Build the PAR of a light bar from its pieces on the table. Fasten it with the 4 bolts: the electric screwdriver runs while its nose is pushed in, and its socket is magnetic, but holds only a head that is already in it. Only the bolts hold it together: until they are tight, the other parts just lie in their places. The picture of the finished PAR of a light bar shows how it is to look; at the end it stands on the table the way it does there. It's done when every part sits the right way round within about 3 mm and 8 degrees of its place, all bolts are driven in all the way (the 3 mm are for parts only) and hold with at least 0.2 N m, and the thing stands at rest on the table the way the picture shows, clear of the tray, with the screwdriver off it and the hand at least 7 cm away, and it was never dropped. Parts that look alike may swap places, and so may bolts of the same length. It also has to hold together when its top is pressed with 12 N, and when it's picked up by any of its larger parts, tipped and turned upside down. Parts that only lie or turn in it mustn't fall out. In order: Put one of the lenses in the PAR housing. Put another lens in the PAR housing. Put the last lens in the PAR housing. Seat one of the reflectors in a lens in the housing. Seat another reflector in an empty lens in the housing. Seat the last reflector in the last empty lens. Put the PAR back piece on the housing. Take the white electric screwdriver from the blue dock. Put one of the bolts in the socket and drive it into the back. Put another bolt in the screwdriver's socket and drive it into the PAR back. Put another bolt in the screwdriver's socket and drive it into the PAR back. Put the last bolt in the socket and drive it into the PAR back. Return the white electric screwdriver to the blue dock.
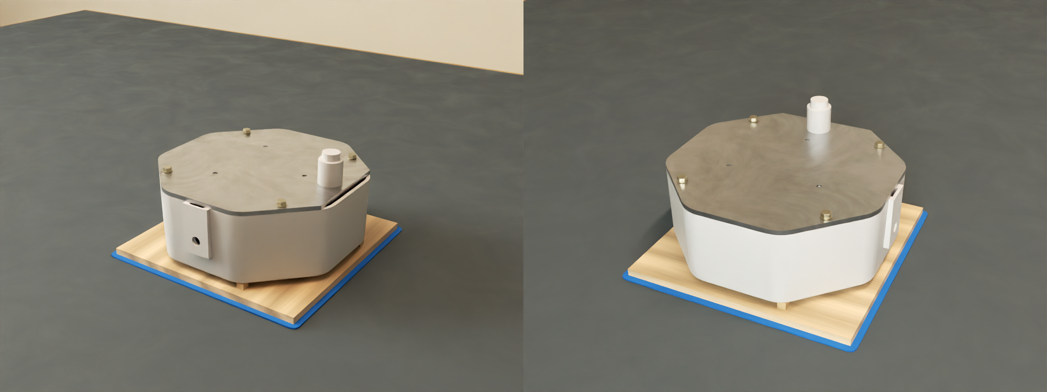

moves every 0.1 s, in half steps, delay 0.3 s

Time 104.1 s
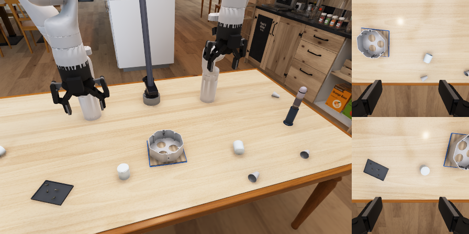C537 R437593378500600502596500528085e384499436 L543578423500600499596500528086e574497495

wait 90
R503506499503504499500
R505514498506510496477
R507530494510518491500
R511542489516526487500
R510556487523534485500
R513562488526540482500
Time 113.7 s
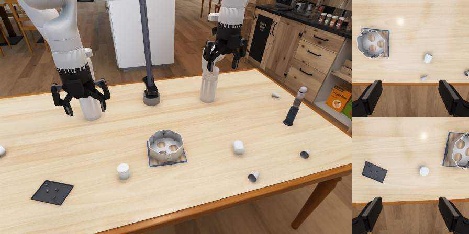C537 R438594378502600504597497523083e384500434 L543578423500600499596500528086e574497495

R513566490530544484500
R513566490532544485500
R515566489534542485500
R516564487535540488500
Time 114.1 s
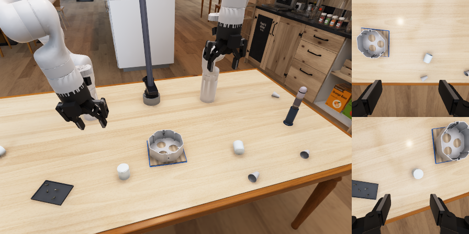C537 R440606375515597518599485496062e381505423 L543578423500600499596500528086e574497495

R517564485538540491500
R517564485538538491500
R516566487539536494500
R514566486538534496500
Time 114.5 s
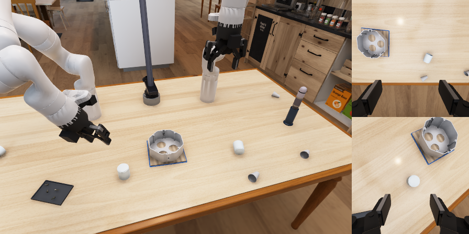C537 R443620373531588535591482463062e376516408 L543578423500600499596500528086e574497495

R515564489533526498500
R514562493525520497500
R514558501516512498500
R510554506509508499500
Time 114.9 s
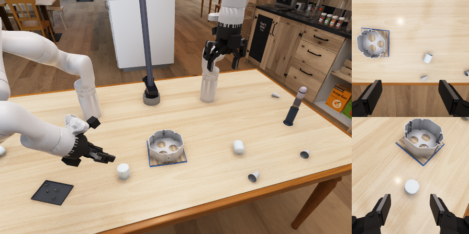C537 R447633369545575548578493438062e373532392 L543578423500600499596500528086e574497495

R509540510
R503526508
R501512503500500500500
hold
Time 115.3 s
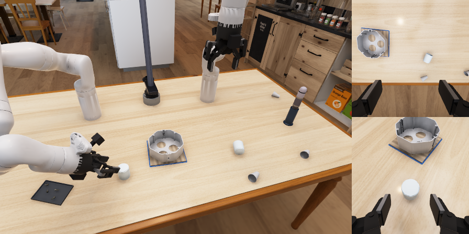C537 R449645370550569552572500431062e372544384 L543578423500600499596500528086e574497495

hold
R500500500
hold
hold
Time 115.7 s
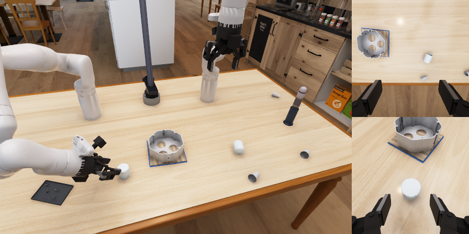C537 R449648370550569552572500431062e372546383 L543578423500600499596500528086e574497495

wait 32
R503506503
R505512504
R510520508
R512526509
R516530515
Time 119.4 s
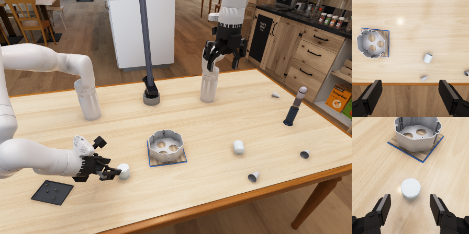C537 R450648371550569552572500431062e372546383 L543578423500600499596500528086e574497495

R516530515
R516528515
R513524516
R510516513
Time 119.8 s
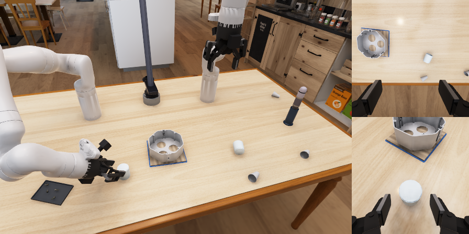C537 R452654373550569552572500431062e373549381 L543578423500600499596500528086e574497495

R507510509
hold
hold
hold
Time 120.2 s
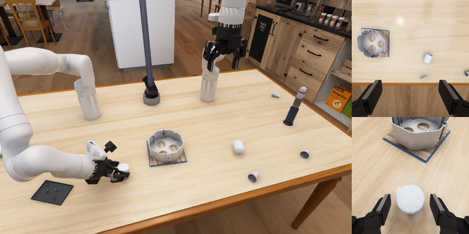C537 R455658376550569552572500431062e375551380 L543578423500600499596500528086e574497495

R500500500500500500468
hold
R500500500
hold
hold
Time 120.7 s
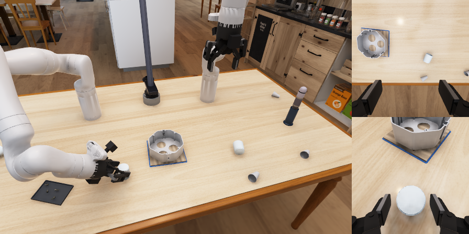C537 R455659376550569552572500431061e375551380 L543578423500600499596500528086e574497495

hold
hold
hold
hold
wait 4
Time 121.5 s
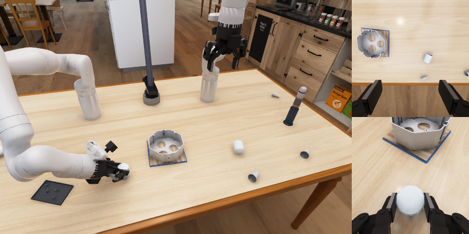C537 R455659376550569553572500431042e375551380 L543578423500600499596500528086e574497495

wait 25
R500496500 L498502499499498502500
R503488499 L493504495499494504500
R503476499500502500500 L489508489500488506475
R504464500501506503500 L483512483498482510500
R504458500507512505500 L478516479497478514500
R508460501513522510500 L475520477498474516500
R510470502521530513500 L474522475499470519500
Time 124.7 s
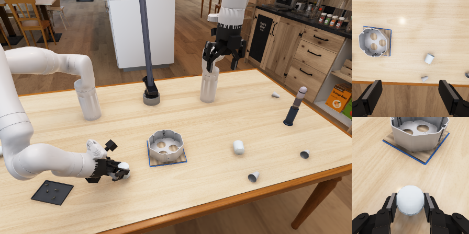C537 R455656376550569552572500431042e375549381 L542579422497600499595503532086e574497495

R512480503526538515500 L470522473498470521500
R513484501530542516500 L468522472498470521500
R513486501530544516500 L472524474501470520500
R514486501530544516500 L473522476501470520500
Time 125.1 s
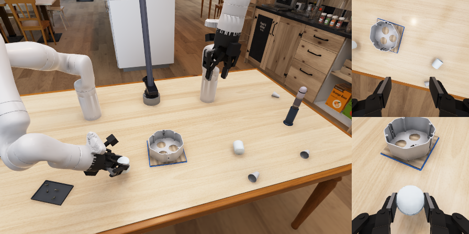C537 R457649376553568551561511421042e375543384 L537583417487599496586513549061e576498492

R514486501533542515500 L472518478501472520500
R513486499533542513500 L474518479501474520500
R513486499535540514500 L476518478503476520500
R515486500535540514500e513488505 L476518478503476519500
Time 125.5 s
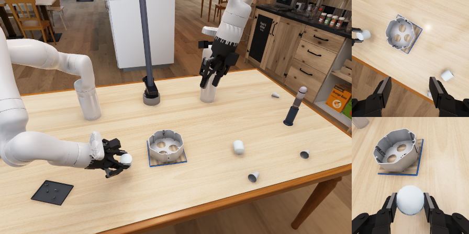C537 R459646377560564548532535412042e376540386 L530587412475596493571524566061e578499490

R515486500537538515500 L477520476505476519500
R513486501537538515500 L475518475505476519500
R511484500538538513500 L477518476506478517500
R513484499538538513500 L476514478504478517500
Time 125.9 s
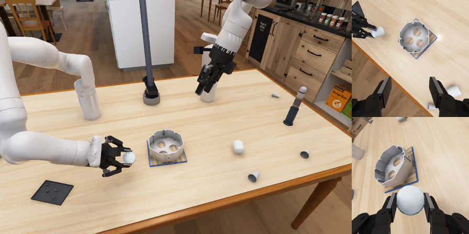C537 R462643376567559544501559419042e378538387 L525591407464593489554530578061e580501488

R513486499541536512500 L478516480506478517500
R513486499542534512500 L479516481508480518500
R513486501542534512500 L477516482508480518500
R514484501543534511500 L478516480508480518500
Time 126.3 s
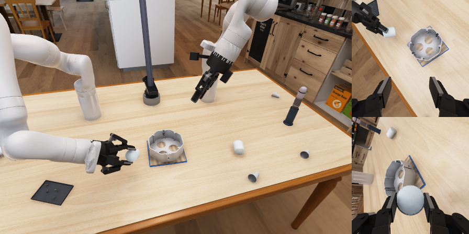C537 R464640377573555540475577442042e379536388 L520594402454588486536533587061e583503484

R514484501543532511500 L476516480508480518500
R513486499543532511500 L476520478508480518500
R514488501546530509500 L476520480508482518500
R513488501546530509500 L478518480510482519500
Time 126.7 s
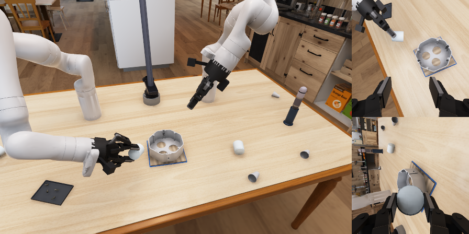C537 R467637377579549538457587476042e381535388 L515597397446582484519531593061e586506480

R513488501546528508500 L479516481512482520500
R513486501546528508500 L477516482512482520500
R513486501548526508500 L478516480510482519500
R515484500548526508500 L475516482510482519500
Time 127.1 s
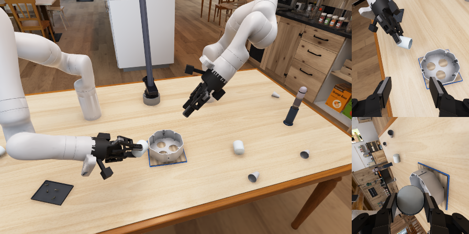C537 R470634378583543535449585516042e382535388 L510601393438576482502525597061e590510474

R513484499551524507500 L477518482510484517500
R514484501551522507500 L476520484510488517500
R513488501551522507500 L477520482509488514500
R514488501552522505500 L477518482509488514500
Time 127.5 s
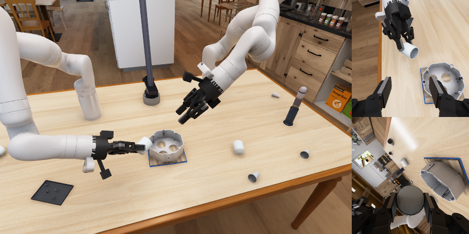C537 R473631378587537532451569553042e383535388 L505605389430569479487516598061e594515469

R513486499552520505500 L474516483506490511500
R515484500550518505500 L476518484505494509500
R514484497550516505500 L475516488505496509500
R511486500543514504500 L479516487504494506500
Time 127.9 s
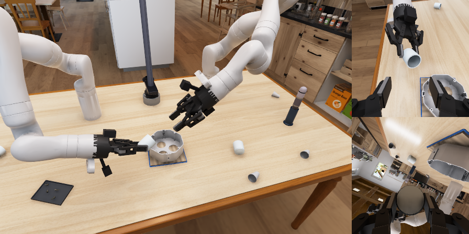C537 R476628378591530530459541581042e385536387 L500609385425562478477507597061e597521462

R507490498531510504500 L477514493
R504494500517506500500 L476514495501498503500
L485512494
L491510494
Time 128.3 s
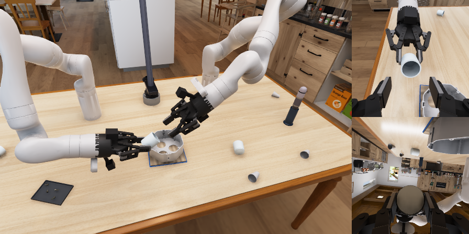C537 R479624378593523528469509595042e386538386 L496612382423559477473501596061e598526457

R500498500500500500500 L491504496
R500500500 L494506498
hold
hold
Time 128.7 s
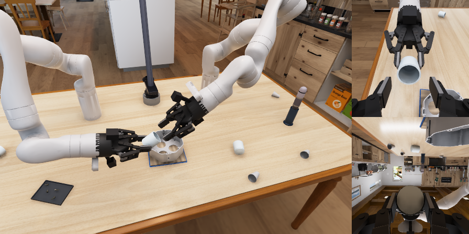C537 R479623378594521527472501596042e386538386 L492614381422558477472501596061e597528453

hold
hold
hold
hold
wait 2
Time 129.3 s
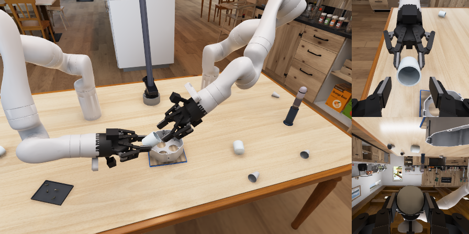C537 R479624378594521528472501596042e386538386 L491615381422558477472501596061e597529453

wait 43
L498502499
L491506496
L483510495499500502500
L478514491499500504500
L476516490
L481514493499500502500
L491508496497498501500
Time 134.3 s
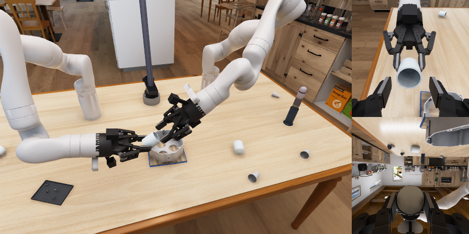C537 R479624378594521528472501596042e386538386 L489616380422558476472501596061e596530451

hold
hold
hold
L500500500500500500470
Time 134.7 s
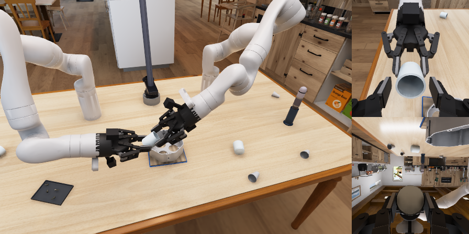C537 R479623378594521528472501596042e386538386 L486619378421556476471501596061e596533448

hold
hold
L500500500
hold
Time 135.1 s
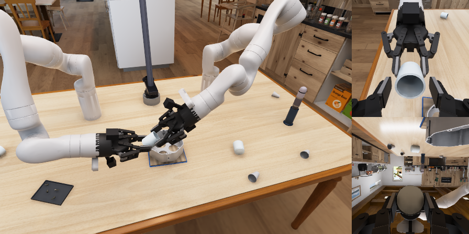C537 R479623378594521528472501596042e386538386 L486619379421556475471502596060e597534448

hold
hold
hold
hold
hold
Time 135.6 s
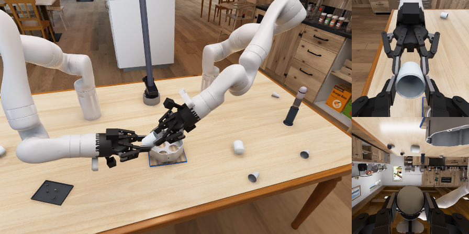C537 R479624378594521528472501596042e386538386 L486619379421556475471502596043e597534448

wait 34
R500500500500500500520
hold
hold
hold
hold
hold
R498500499 L502498501
R492498499 L508494501
